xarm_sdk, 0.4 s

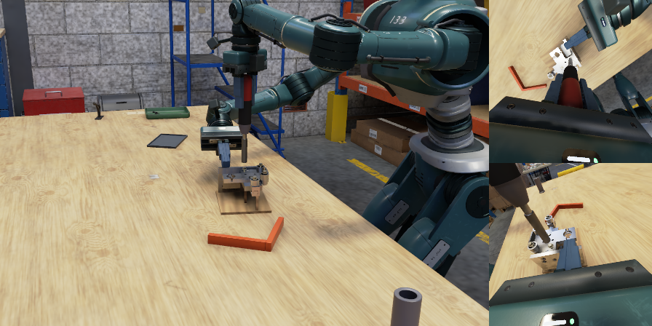R 528 69 844, -6 93 -37, 100 6 0, 0. L 484 88 999, 0 0 -100, -68 -73 0, 31. Base. Camera 585 1378 1267, -7 -95 -31, -100 7 1
right.set_servo_cartesian([528.3, 68.7, 844.3, 179.6, -68.5, 94.1])
right.set_gripper_position(0)
left.set_servo_cartesian([484.0, 88.1, 998.7, -179.9, 0.2, -42.9])
left.set_gripper_position(241)
base.move(0.0, 0.0, 0.0)

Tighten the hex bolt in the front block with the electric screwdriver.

right.set_servo_cartesian([527.8, 68.1, 840.4, 180.1, -67.9, 93.6])
left.set_servo_cartesian([485.6, 88.3, 989.6, -179.9, 0.2, -42.9])
left.set_gripper_position(2)
